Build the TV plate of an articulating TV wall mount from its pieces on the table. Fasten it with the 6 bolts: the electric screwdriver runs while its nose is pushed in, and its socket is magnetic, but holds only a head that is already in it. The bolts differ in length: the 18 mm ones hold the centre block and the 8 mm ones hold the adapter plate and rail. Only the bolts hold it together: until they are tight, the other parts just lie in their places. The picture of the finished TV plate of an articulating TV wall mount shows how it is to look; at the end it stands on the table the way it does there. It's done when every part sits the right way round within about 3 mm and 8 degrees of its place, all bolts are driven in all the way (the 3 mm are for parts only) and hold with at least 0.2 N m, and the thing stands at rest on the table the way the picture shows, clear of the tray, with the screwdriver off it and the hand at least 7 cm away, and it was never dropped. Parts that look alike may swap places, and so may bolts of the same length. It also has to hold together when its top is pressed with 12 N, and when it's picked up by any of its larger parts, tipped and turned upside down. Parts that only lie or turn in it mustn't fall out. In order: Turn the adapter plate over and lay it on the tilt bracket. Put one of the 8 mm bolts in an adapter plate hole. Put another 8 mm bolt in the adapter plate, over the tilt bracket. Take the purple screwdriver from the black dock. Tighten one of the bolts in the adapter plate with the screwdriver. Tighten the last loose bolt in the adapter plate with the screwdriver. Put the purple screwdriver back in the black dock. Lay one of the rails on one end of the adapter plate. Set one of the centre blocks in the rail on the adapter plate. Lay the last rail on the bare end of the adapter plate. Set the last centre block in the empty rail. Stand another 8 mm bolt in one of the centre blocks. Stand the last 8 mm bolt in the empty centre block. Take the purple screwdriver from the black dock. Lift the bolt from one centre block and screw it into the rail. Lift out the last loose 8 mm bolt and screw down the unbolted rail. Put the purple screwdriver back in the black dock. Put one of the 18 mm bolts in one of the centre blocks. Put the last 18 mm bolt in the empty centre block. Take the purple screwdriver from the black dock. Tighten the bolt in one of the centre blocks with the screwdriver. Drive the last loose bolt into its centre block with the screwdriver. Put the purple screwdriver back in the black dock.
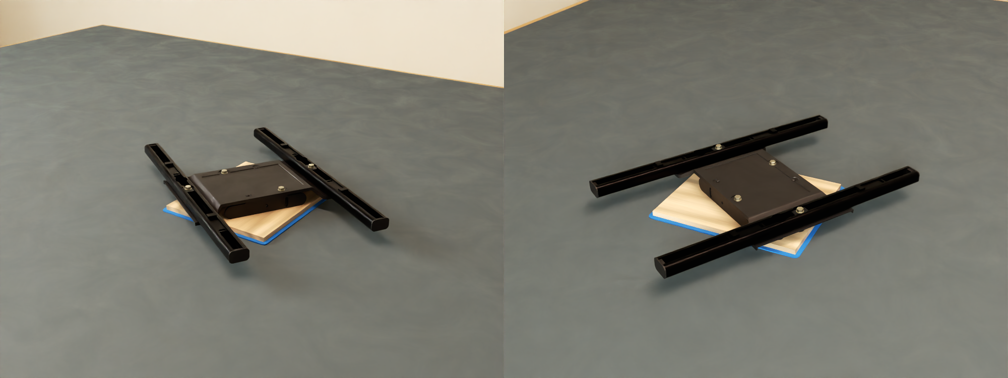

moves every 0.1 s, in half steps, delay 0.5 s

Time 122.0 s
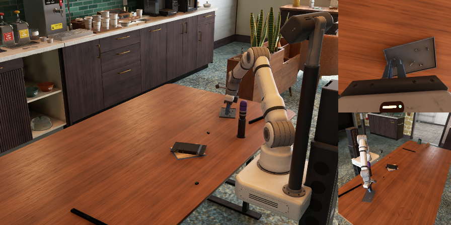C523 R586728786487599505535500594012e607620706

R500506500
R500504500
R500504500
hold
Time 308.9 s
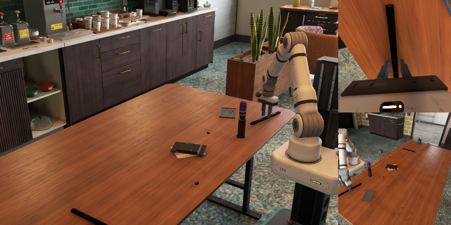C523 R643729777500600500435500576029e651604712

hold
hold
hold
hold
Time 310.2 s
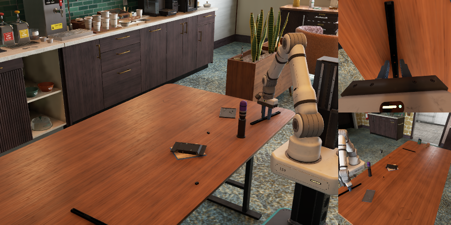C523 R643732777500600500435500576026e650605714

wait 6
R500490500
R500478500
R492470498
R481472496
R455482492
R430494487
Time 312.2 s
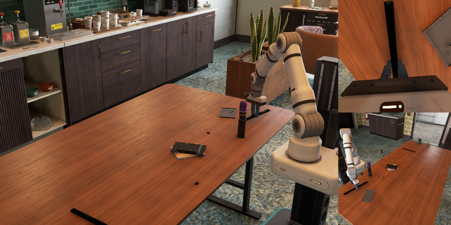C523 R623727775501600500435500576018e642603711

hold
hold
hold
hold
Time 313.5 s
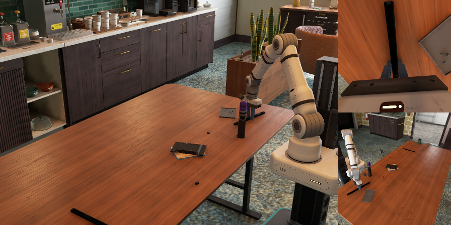C523 R618731774500600500435500576018e639605712

hold
hold
hold
R500500500500500500514
R500500500500500500512
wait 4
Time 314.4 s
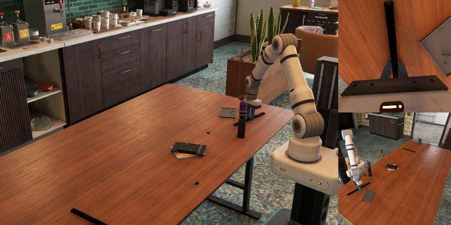C523 R618732774500600500435500576018e638606713

hold
hold
hold
hold
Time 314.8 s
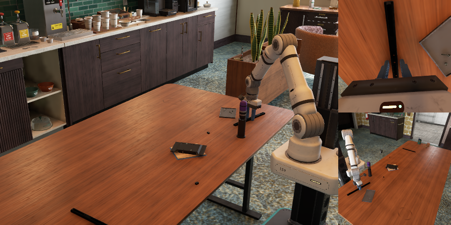C523 R618732774500600500435500576030e638606713

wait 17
R494496495
R485490486
R468482471
R453474457
R449478455
R461490464
R475508478
R489520491
R498524497
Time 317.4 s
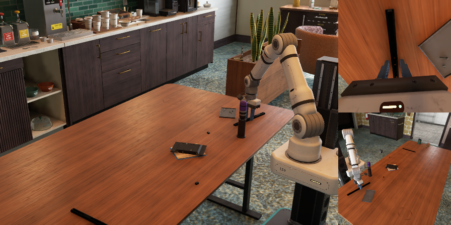C523 R615730771500600500435500576030e637604710

R502518499
R500510500
hold
hold
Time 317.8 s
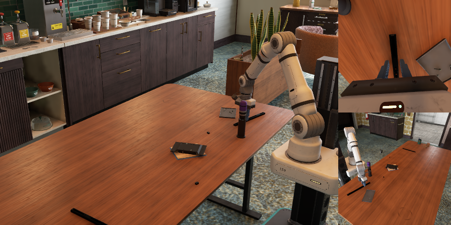C523 R607728764500600500435500576030e634602705

hold
hold
hold
hold
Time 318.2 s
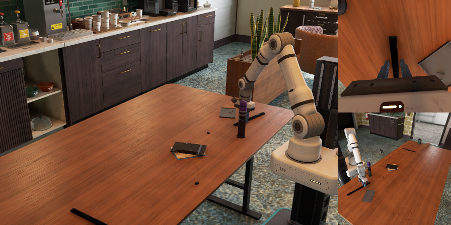C523 R607731764500600500435500576030e633604707

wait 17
R500500500500500500470
hold
hold
hold
hold
hold
hold
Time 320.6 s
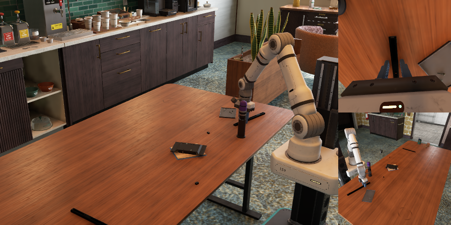C523 R607732764500600500435500576027e633604707

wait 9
R500490500
R500476500
R497462495
R486458487500498500500
R470466474500494500500
R453476460500492500500
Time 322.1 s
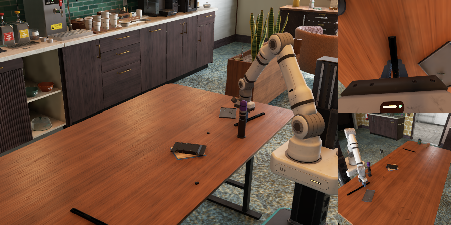C523 R607732764500600500435500576018e633604707

R435482445499490498500
R423480434500488500500
R417480429500486500500
R414478428498486501500
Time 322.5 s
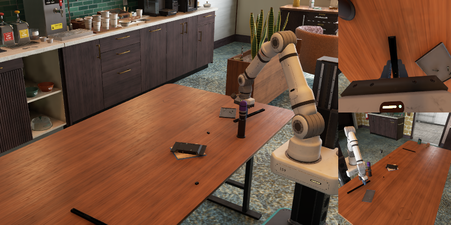C523 R605724762500600500434500576018e634601703

R414478428498486501500
R415478427498486501500
R417478426500486500500
R418480428500486500500
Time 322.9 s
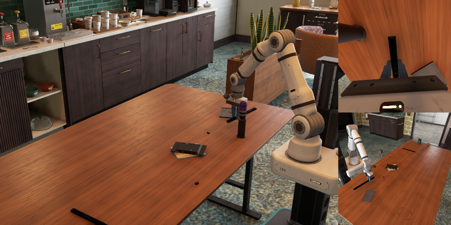C523 R589720749501600501428500569018e629597694

R420482427500486500500
R425486423498486501500
R436490415498484501500
R449496409498484501500
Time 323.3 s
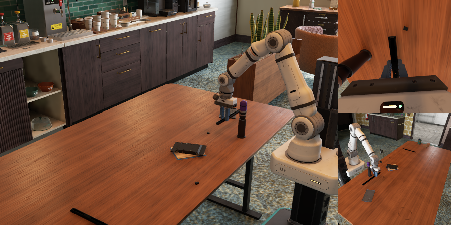C523 R574716737501600500422500563018e624596688

R459502399500486500500
R465510393500486500500
R469514388498486501500
R473516390498484501500
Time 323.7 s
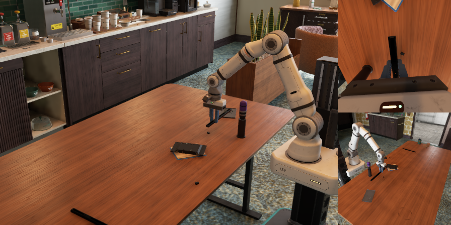C523 R556713719501600500416501554018e617596680

R473516390498484501500
R473514390500486500500
R473512390500486500500
R473512395498486501500
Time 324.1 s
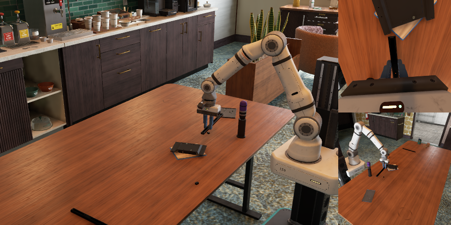C523 R549714701501600501411501546018e615596673

R476512405498486501500
R480512419498488501500
R486518441499492498500
R491526465499496498500
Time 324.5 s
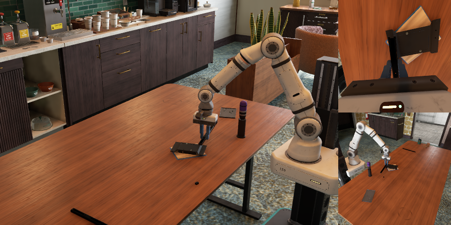C523 R543717679501600501407500536018e612596665

R494528485
R498522494
R499512498
hold
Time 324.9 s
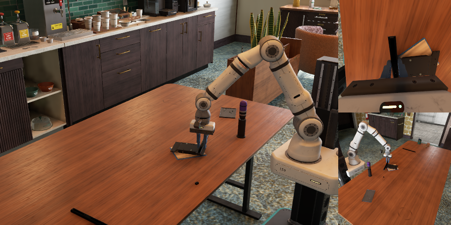C523 R538720659501600500404500527018e606598656

hold
hold
R501500502
hold
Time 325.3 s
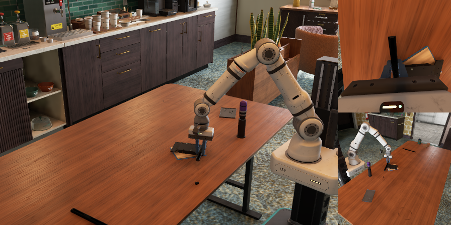C523 R537724657501600500404501527018e603600655

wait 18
R500502500
R500504500501498502500
R498508501
R498508501
R498508501
R500506500498500501500
R501504502
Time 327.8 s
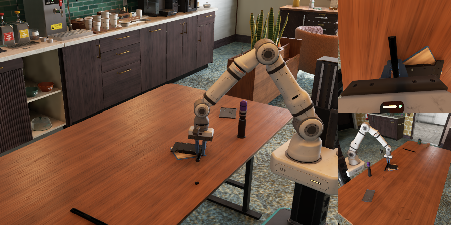C523 R537725657500600500404500526018e603601655

R501504502
hold
hold
hold
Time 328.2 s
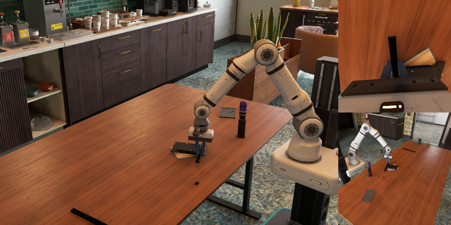C523 R537727658500600500403500526018e602601655

hold
hold
hold
R500502500500500500514
R500502500500500500510
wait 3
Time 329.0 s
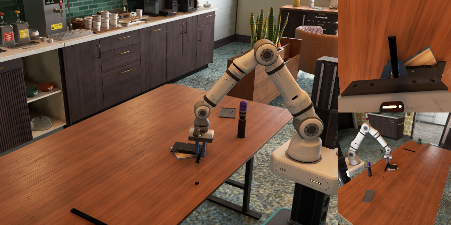C523 R537727658500600500403500526018e602601655

hold
hold
hold
hold
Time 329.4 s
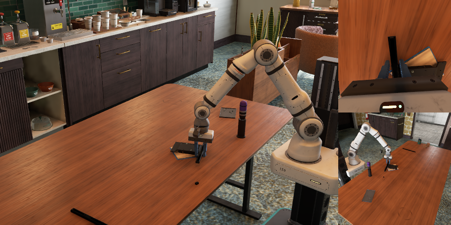C523 R537727658500600500403500526028e602601655

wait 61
R500496500
R500486500
R501476504
R502468513
R506470530498500501503
R512474555496502501500
R516482579496502501500
R518484600496502501495
R522484609494502502500
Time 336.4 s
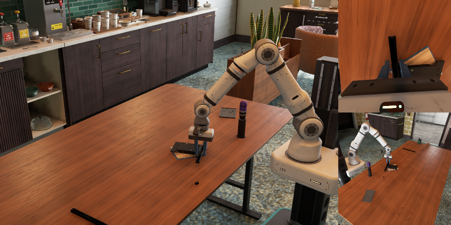C523 R537725658500600500403500526028e603600655

R524486612494504502500
R524492612494504502500
R523500613496504501500
R524506615496502501500
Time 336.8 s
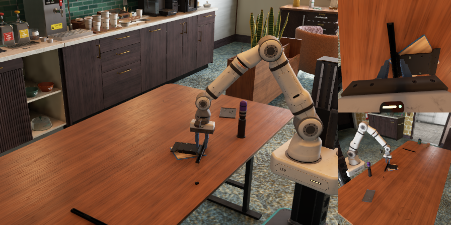C523 R539720668499600498404500527031e608598660

R521512612496502501500
R521514604494502502500
R518514597496502501500
R516514583497502502500
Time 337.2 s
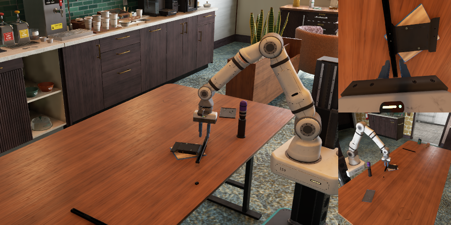C523 R544717690497600493404500529026e611597670

R511516558498502501500
R507516534
R505516514
R502512503
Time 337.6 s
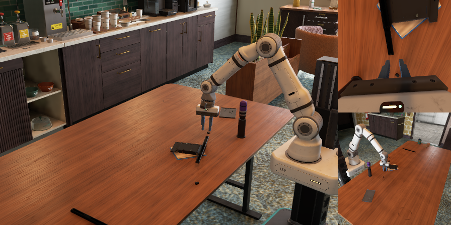C523 R549719712497599489405500530026e611600682

R502508499
hold
hold
hold
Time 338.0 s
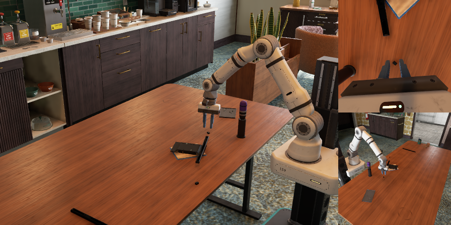C523 R552723726495599487405500531026e610604690

hold
hold
hold
hold
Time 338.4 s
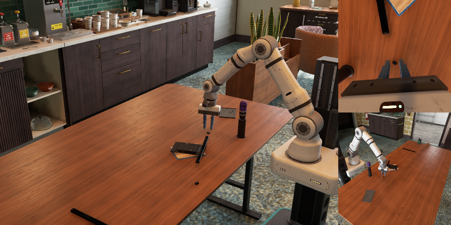C523 R552724726496599487405500531026e610604691

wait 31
R500496500
R498490501
R496488501496504501500
R492488498492508503500
R484494494485516506500
R476500490477524509500
R468504488470532513500
R462504487466538518500
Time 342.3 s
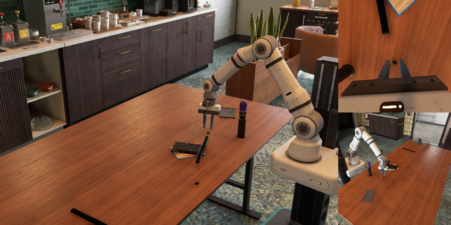C523 R552723726495599487405500532026e610604690

R461504486466540521500
R461506486467538523500
R463506485470538523500
R463506485472538527500
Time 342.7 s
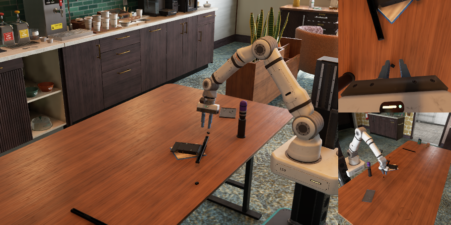C523 R547722724486595474412500547026e610606694

R464506486473538528500
R466504487476536529500
R469504487479532526500
R472504488485528525500
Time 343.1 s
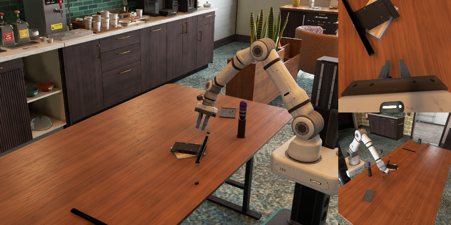C523 R539723721463584460427500569026e610609699

R480510492489522520500
R487514495494516512500
R492518498497508507500
R494520499
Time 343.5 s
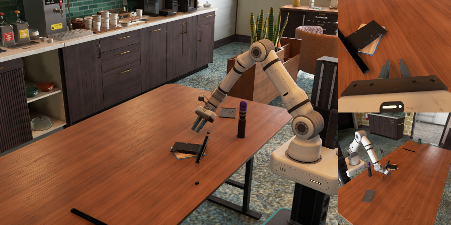C523 R533724719441570460444501583026e609611701

R500514500
hold
hold
hold
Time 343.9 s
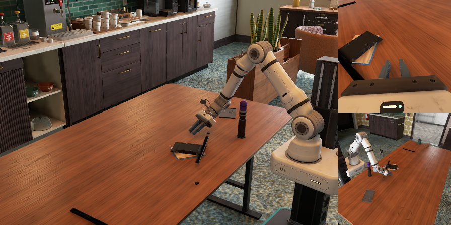C523 R529727718427559465457501590026e607614703

hold
hold
hold
hold
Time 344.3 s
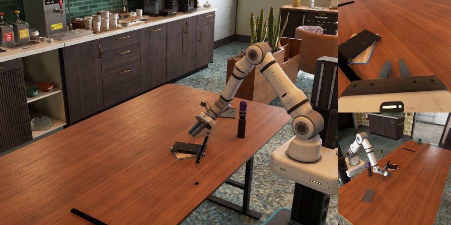C523 R529729718427559465457500590026e606615704

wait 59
R500494500
R500484500
R503476501498502497500
R503474501495504493500
R505478504494508487500
R508488504491512480500
R512494506489514474500
R515496507486516469500
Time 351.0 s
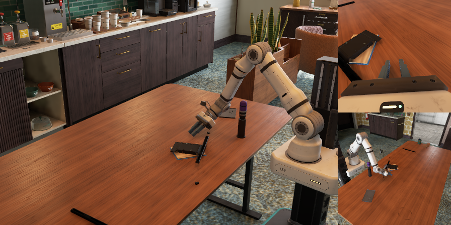C523 R529727718427559465457500590026e608613703

R516496509483516468500
R516496509481516469500
R516498506478514469500
R515496507476512468500
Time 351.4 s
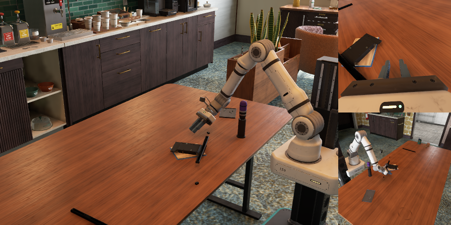C523 R530723718432565466464510593026e610610700

R517498507473512468500
R518498509471512469500
R520496508470512470500
R520496508468510471500
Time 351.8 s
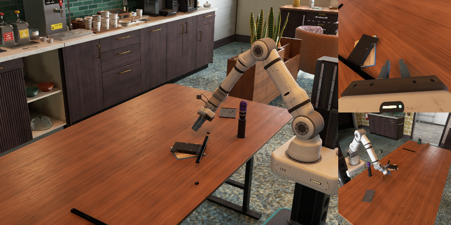C523 R534723720443574464478528593026e611608699

R520496508471510472500
R520496508476510473500
R518496509489510474500
R518496509499512471500
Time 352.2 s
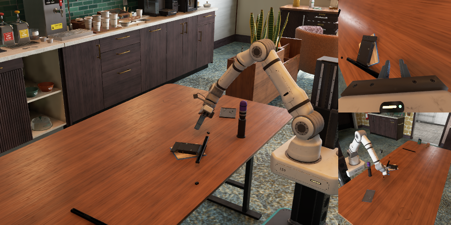C523 R537722721454577455492546588026e610610701

R517496507507514468500
R517498507512516465500
R517498507513518462500
R516498506509518460500
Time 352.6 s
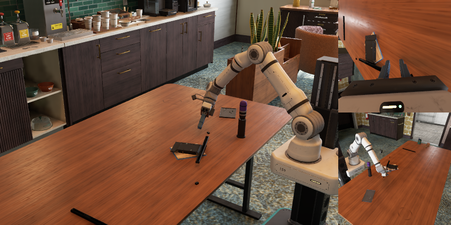C523 R541721723465574443509563577026e608615706

R517498507505520458500
R517498510502522457500
R517498507499524457500
R518498509496524456500
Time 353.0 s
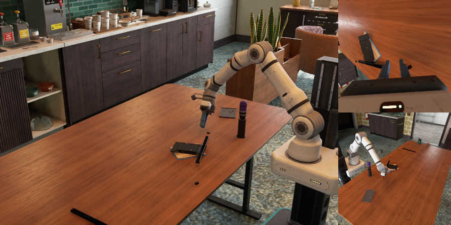C523 R545721725479583449533555577026e608613703

R518500509492526457500
R518500509492528460500
R519500506497532463500
R517498507504534468500
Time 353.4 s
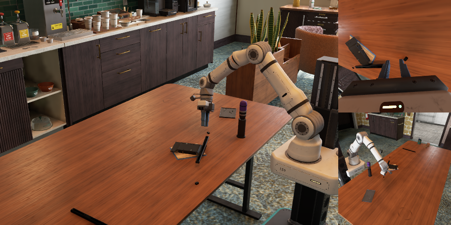C523 R549720726498588453558540571026e605615703

R517498507515534473500
R517500507525532476500
R516502506532530476500
R516504506533530474500
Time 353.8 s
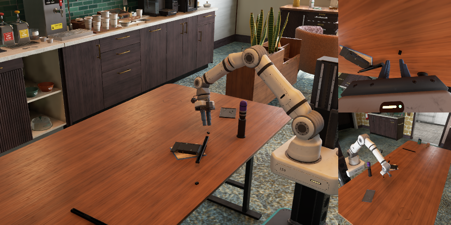C523 R552720728512584448577525559026e602619705

R517502507535528473500
R518502509532526473500
R518502509530526470500
R516502509526524467500
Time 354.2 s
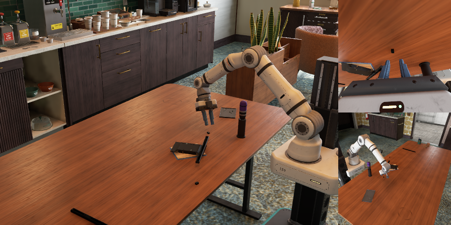C523 R555720729518586452592503539026e602619705

R516502509525522466500
R517500507522520465500
R519502506520520466500
R517502507520518469500
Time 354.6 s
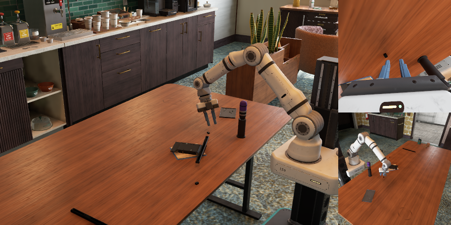C523 R560720731528591469596476516026e602615699

R517502507520518476500
R516504506523516487500
R516504506528514498500
R515502507535512508500
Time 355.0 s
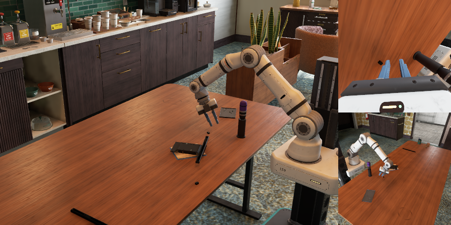C523 R563721732543587478589455497026e598618699

R515502507537514511500
R516502506538516510500
R516502506541516506500
R515502507542516505500
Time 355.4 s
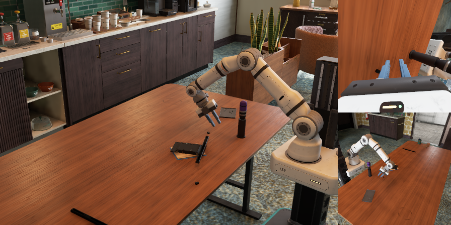C523 R566722734555582484579443477026e596619698

R516502509543518502500
R516504509542522498500
R515504507543524495500
R513506505543524492500
